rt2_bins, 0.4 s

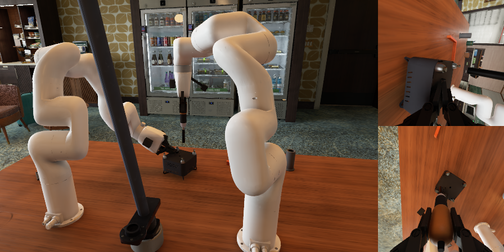R 481 -8 299, -3 1 -100, -98 -19 2, 34. L 449 52 99, -4 -89 -46, -2 -46 89, 4. Camera -569 -264 582, 92 20 -33, 21 -98 -2

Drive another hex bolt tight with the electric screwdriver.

0 125 94 137 129 138 86 255 128 128 128 128 128 128 239
